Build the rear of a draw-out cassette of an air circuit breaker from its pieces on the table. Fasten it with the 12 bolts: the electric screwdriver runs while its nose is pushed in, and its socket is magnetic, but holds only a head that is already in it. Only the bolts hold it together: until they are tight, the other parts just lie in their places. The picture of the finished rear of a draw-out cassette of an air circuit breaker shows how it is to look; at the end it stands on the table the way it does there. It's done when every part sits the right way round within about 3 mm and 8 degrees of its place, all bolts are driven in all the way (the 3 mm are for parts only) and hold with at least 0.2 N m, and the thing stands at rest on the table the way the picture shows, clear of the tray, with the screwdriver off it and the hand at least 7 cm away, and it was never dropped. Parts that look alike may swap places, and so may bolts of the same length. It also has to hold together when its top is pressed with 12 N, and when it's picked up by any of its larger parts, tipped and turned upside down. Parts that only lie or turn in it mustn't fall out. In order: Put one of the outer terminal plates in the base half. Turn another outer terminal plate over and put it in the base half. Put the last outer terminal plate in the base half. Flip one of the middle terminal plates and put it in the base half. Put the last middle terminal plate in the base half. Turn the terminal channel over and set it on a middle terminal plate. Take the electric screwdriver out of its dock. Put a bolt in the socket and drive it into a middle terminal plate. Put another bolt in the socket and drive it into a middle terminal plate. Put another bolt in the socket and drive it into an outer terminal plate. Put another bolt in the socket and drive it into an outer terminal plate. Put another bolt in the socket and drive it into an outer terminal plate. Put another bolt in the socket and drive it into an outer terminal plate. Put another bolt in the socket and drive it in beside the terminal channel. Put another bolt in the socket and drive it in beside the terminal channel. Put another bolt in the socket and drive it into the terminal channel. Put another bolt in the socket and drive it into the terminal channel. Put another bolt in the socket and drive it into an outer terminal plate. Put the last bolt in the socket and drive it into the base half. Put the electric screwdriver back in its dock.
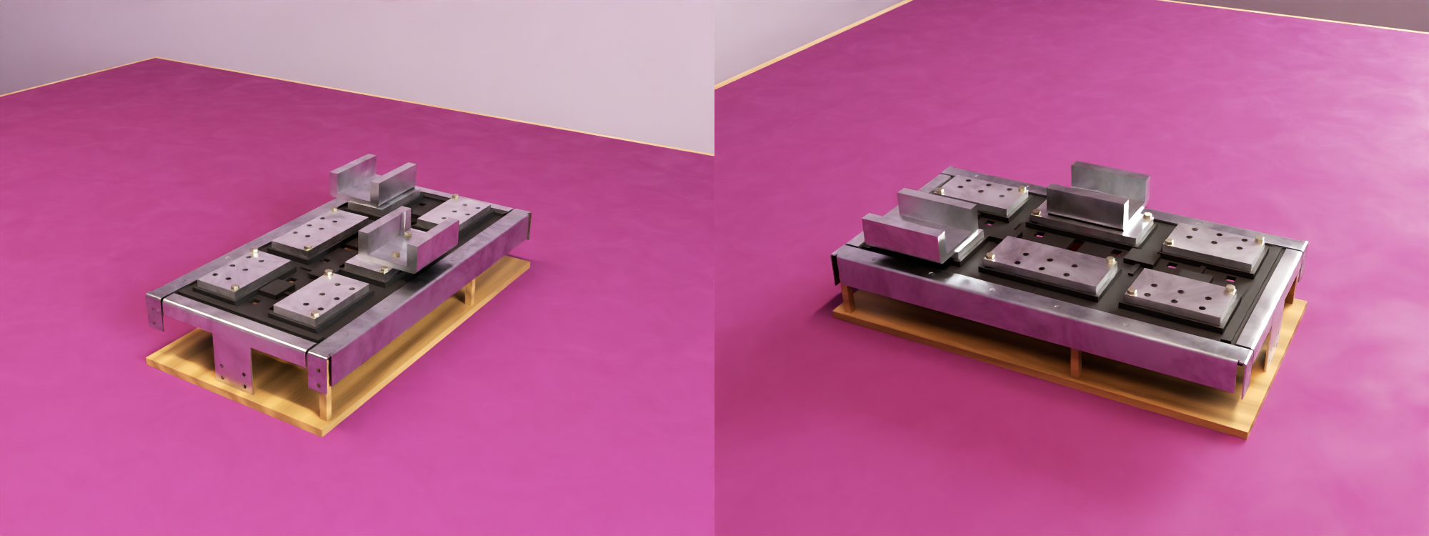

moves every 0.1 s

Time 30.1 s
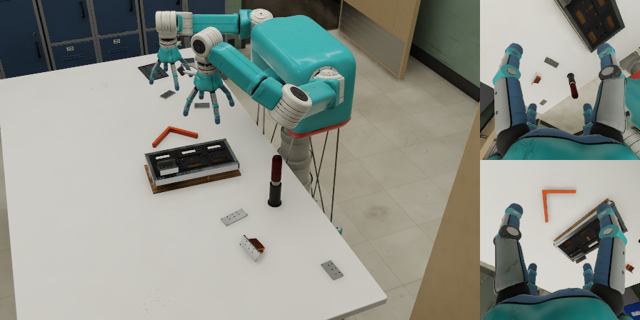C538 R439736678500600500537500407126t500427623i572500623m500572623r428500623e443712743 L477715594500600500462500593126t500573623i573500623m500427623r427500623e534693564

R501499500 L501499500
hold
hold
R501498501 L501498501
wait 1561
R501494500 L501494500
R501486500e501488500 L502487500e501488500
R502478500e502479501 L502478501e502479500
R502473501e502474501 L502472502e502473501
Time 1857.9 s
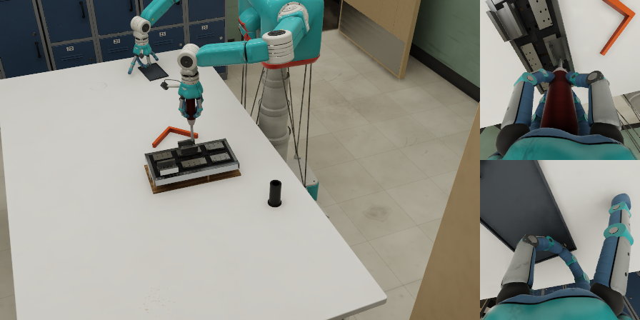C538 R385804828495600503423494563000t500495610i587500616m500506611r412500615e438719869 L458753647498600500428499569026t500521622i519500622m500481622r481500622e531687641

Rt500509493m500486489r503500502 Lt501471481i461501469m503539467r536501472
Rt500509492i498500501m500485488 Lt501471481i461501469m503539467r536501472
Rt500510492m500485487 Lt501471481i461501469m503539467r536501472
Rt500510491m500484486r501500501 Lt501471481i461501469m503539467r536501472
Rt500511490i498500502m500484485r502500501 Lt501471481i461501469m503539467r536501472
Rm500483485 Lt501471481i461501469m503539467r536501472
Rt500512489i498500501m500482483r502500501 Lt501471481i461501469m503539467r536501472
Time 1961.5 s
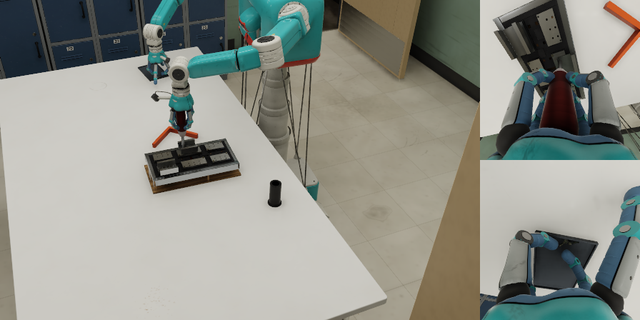C538 R407805809504600499400505506012t500487611i596500608m500513611r408500612e437720865 L450761641497600499428498570026t500521622i519500622m500481622r481500621e523693643

R500503499 Li461503468m502537472r536504474
Li461503467m502537471r536504473
R500499499 Li461503467m502537471r536504473
Li461503468m502537472r536504474
Li461503468m502537472r536504474
Li461503468m502537472r536504474
Li461503468m502537472r536504474
Li461503468m502537472r536504474
Li461503468m502537472r536504474
R500499499 Li461503468m502537472r536504474
R500501499 Li461503468m502537472r536504474
R500503500 Li461503468m502537472r536504474
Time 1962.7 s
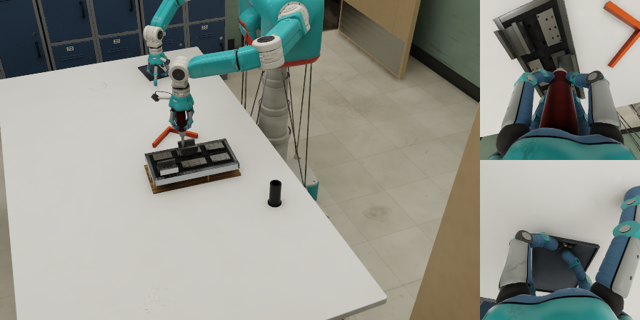C538 R407807809504600499400504506012t500487610i596500608m500513611r408500612e437721865 L450761641497600499428498570026t500521622i519500622m500481622r481500621e523693643

R500503500 Li461503467m502537472r536504474
R500503500 Li461503468m502537472r536504474
Rt500499502m500501501 L502508499i461504468m502537472r536504474
Li461504468m502537472r536504474
Rm500502502 Li461504468m502537472r536504474
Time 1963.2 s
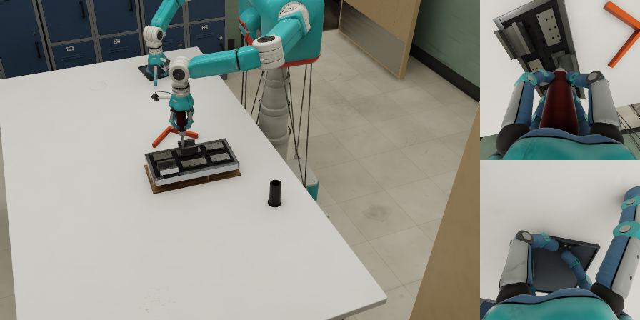C538 R407807809504600499400504506011t500488610i596500608m500512610r408500612e438721864 L450761641497600499428498570026t500521622i519500622m500481622r481500621e523693643

Rt500498503 Li461504468m502537472r536504474
Li461504468m502537472r536504474
Rt500497503m500503502 Li461504468m502537472r536504474
Li461504468m502537472r536504474
Rm500503502 Li461504468m502537472r536504474
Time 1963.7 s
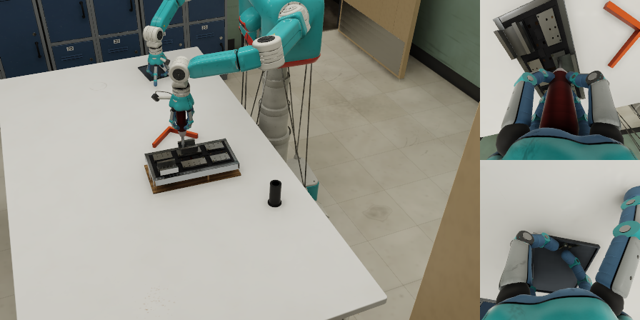C538 R407807809504600499400504506011t500488610i596500608m500512610r408500612e438721864 L450761641496600499428498570026t500521622i519500622m500481622r481500621e523693643

R501503499t500496503 Li461504468m502537472r536504474
Rm500503503 Li461504468m502537472r536504474
Rt500496504 Li461504468m502537472r536504474
Rm500504503 Li461504468m502537472r536504474
Rt500495504 Li461504468m502537472r536504474
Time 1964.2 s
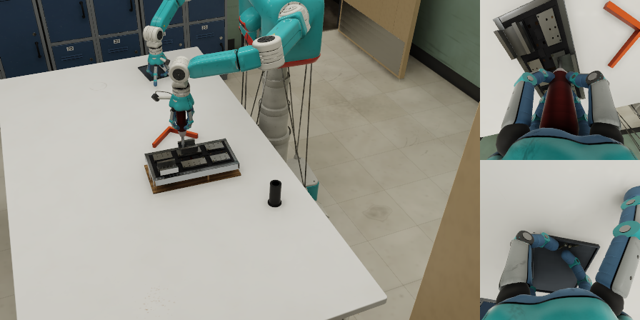C538 R407807809504600499400504506011t500488611i596500608m500512611r408500612e438721864 L450761641496600499428498570026t500521622i519500622m500481622r481500621e523693643

Li461504468m502537472r536504474
Li461504468m502537472r536504474
Li461504468m502537472r536504474
Rt500495504 Li461504468m502537472r536504474
Rm500505503 Li461504468m502537472r536504474
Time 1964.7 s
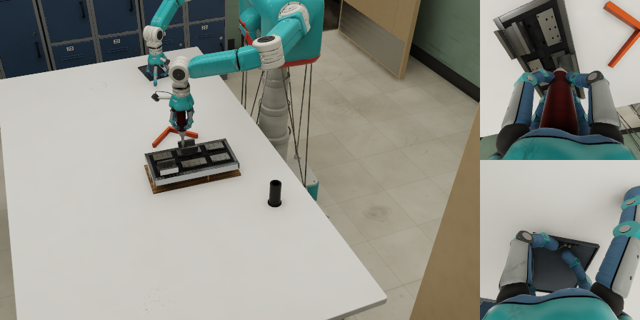C538 R406807809504600499400504506011t500488611i596500608m500512611r408500612e438721864 L450761641497600499428498570026t500521622i519500622m500481622r481500621e523693643

Li461504468m502537472r536504474
Rt500494504 Li461504468m502537472r536504474
Li461504468m502537472r536504474
Li461504468m502537472r536504474
Li461504467m502537472r536504473
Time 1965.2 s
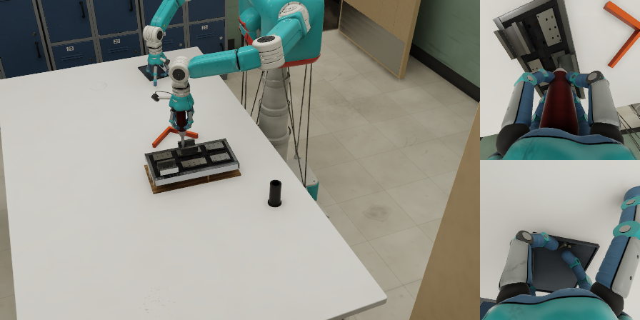C538 R406807809504600499400504506012t500487611i596500608m500513611r408500612e438721864 L450761641497600499428498570026t500521622i519500622m500481622r481500621e523693643

Li461504467m502537472r536504473
Li461504468m502537472r536504474
Li461504468m502537472r536504474
Rt500494504 Li461504468m502537472r536504474
Li461504467m502537472r536504473
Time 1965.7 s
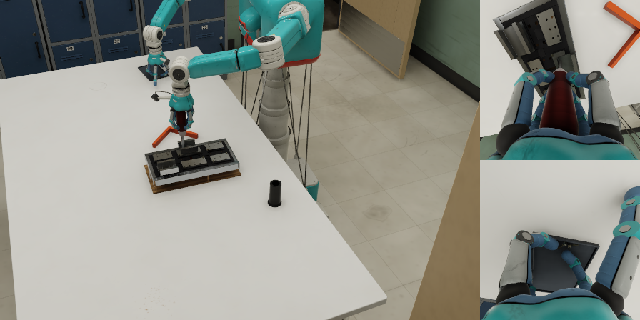C538 R406807809504600499400504506013t500487611i596500608m500513611r408500612e438721864 L450761641497600499428498570026t500521622i519500622m500481622r481500621e523693643

Li461504467m502537472r536504473
Li461504468m502537473r536504474
Rm500504503 Li461504468m502537472r536504474
Li461504468m502537473r536504474
Li461504467m502537472r536504473
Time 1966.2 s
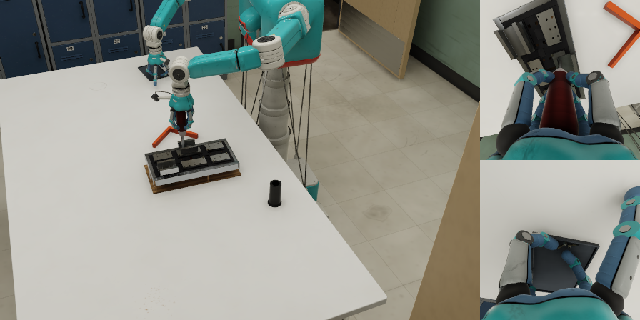C538 R406807809504600499400504506013t500487611i596500608m500513611r408500612e438721864 L450761641497600499428498570026t500521622i519500622m500481622r481500621e523693643

Li461504467m502537472r536504473
Li461504468m502537473r536504474
Rr498500498 Li461504468m502537472r536504474
Li461504467m502537472r536504473
Li461504467m502537472r536504473
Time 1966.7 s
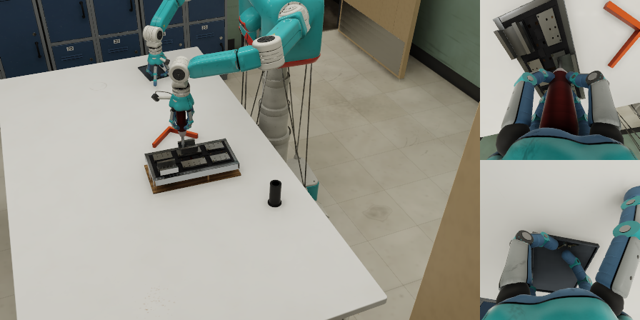C538 R406807809504600499400504506013t500487611i596500608m500513611r408500613e438721864 L450761641497600499428498570026t500521622i519500622m500481622r481500621e523693643

R502502499r498500498 Li461504468m502537473r536504474
R502500499 Lt500471480i461504468m502537472r536504474
R502500498 Li461504468m502537473r536504474
R501500497r496500497 Li461504467m502537472r536504473
Li461504467m502537472r536504473
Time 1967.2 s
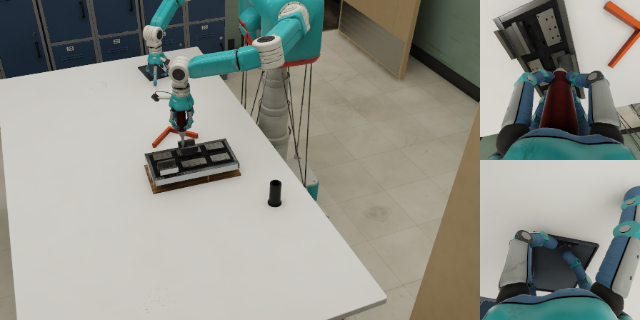C538 R406806809504600500400504506016t500485612i596500608m500515612r410500614e437721864 L450761641497600499428498570026t500520622i519500622m500481622r481500621e523693643

Li461504468m502537473r536504474
R502501497t500497502m500502501r497500497 Li461504468m502537473r536504474
Rm500501501r497500497 Li461504468m502537473r536504474
Rr497500497 Li461504467m502537472r536504473
Rt500498501 Li461504467m502537472r536504473
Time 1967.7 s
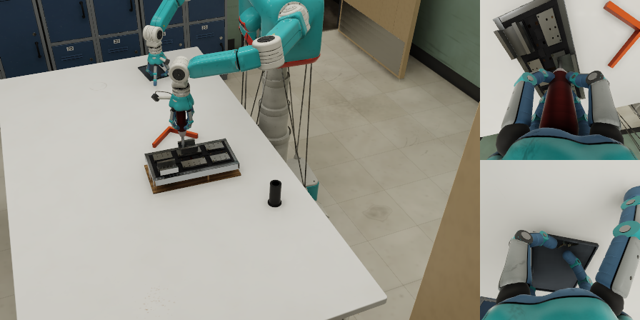C538 R406806809504600500400504506017t500485612i596500608m500515613r407500611e437721864 L450761641497600499428498570026t500520622i519500622m500481622r481500621e523693643

Rm500500501 Li461504468m502537472r536504474
Rm500499500 Li461504468m502537472r536504474
Rt500499501 Li461504468m502537473r536504474
Li461504467m502537472r536504473
R501502497m500499499 Li461504467m502537472r536504473
